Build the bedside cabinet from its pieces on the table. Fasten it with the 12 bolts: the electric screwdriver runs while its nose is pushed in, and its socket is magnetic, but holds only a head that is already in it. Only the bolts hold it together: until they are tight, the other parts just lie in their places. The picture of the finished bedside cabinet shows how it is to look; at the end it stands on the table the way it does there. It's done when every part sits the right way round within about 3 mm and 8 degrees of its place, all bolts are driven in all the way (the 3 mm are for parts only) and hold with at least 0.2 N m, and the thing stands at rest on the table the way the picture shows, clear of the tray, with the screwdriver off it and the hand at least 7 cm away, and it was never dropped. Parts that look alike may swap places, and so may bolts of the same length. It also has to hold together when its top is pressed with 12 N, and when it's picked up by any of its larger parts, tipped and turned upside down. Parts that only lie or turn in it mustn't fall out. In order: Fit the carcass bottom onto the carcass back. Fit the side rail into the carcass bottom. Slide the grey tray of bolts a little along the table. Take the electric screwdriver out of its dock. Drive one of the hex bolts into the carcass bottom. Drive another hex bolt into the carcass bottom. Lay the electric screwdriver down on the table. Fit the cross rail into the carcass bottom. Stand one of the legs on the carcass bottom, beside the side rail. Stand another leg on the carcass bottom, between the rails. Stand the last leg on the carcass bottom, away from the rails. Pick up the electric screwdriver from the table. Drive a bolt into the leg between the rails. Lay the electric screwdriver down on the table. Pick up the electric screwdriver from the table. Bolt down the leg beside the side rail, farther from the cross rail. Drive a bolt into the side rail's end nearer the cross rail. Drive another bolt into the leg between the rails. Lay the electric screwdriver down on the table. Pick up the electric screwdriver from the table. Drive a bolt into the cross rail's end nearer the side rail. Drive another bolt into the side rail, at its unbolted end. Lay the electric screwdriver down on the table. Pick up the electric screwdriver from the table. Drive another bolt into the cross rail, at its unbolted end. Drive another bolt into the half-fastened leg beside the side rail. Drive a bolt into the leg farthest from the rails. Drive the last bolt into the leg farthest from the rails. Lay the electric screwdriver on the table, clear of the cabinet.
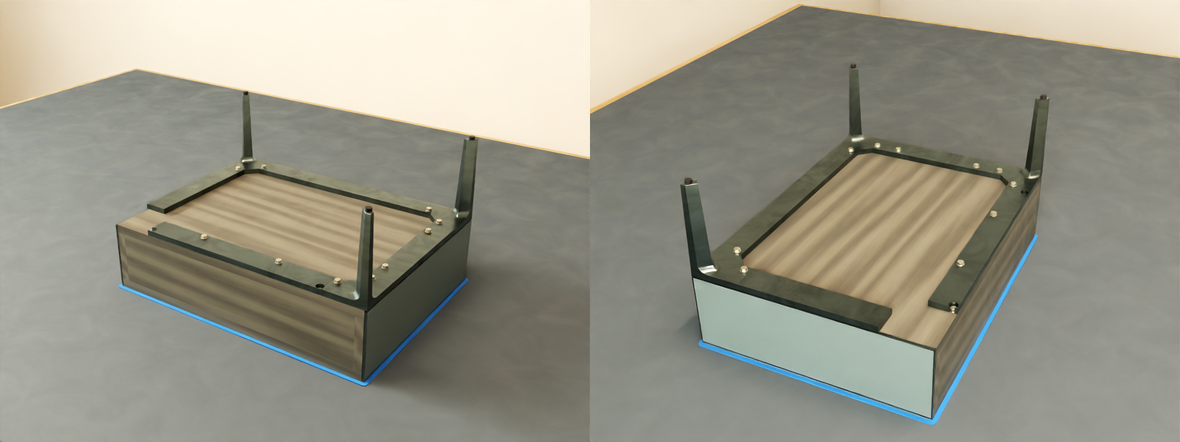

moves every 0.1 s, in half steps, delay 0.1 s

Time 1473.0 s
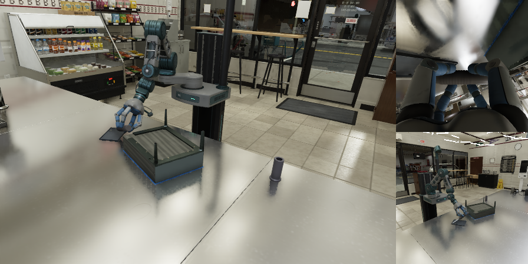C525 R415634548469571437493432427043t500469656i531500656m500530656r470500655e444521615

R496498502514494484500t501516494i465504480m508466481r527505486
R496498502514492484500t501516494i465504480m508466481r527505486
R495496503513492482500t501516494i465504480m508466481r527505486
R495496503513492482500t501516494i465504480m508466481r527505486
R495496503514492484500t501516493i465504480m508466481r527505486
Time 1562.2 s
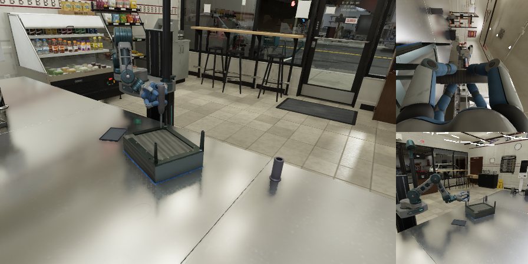C525 R462592543558498418442428461039t500470655i529500655m500529655r471500655e403533617

R500488500t501514494i467502481m506467480r530502483
R501484502t501514494i467502481m506468481r530502483
R501478502t501515494i468502481m506468481r530502483
R499482503503500501500t501515494i468502481m506468481r530502483
R496486504507500505500t501515495i468502482m506468481r530502483
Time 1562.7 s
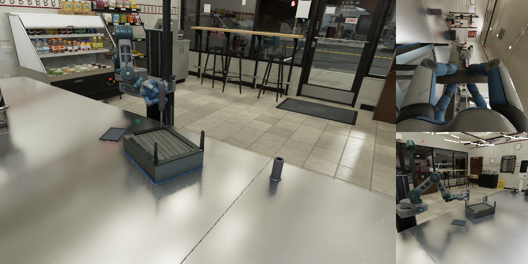C525 R463588544558498418442428461039t500470655i529500655m500529655r471500655e403530618

R490494512512500512500t501515494i468502482m506468481r530502483
R486504521521500519500t501515494i468502482m506468481r530502483
R481514525528498524500t501515494i468502482m506468481r530502483
R478524533533498531500t501515494i468502482m506468481r530502483
R471534537537500535500t501515494i468502482m506468481r530502483
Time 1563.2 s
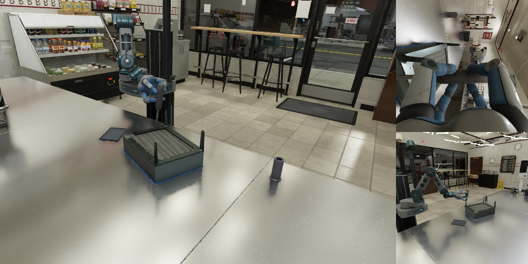C525 R458592549557527422457429444040t500470655i529500655m500529655r471500655e404514631

R471540537541500538500t501515494i468502482m506468481r530502483
R472546534543498537500t501515494i468502482m506468481r530502483
R474548533543498537500t501515494i468502482m506468481r530502483
R475552535541496538500t501515494i468502482m506468481r530502483
R477554534540496536500t501515494i468502482m506468481r530502483
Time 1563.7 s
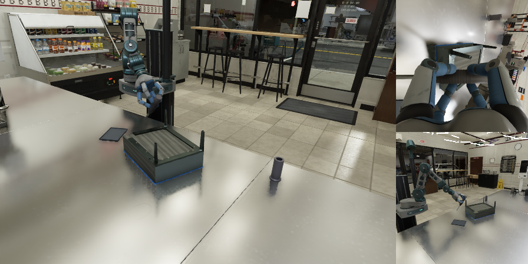C525 R452604558544567440477443421040t500470655i529500655m500529655r471500655e406508643

R476558532542496535500t501515494i468502482m506468481r530502483
R478564533544494534500t501515494i468502482m506468481r530502483
R481572534542494535500t501515494i468502482m506468481r530502483
R481576529541494533500t501515494i468502482m506468481r530502483
R482576527537494529500t501515494i468502482m506468481r530502483
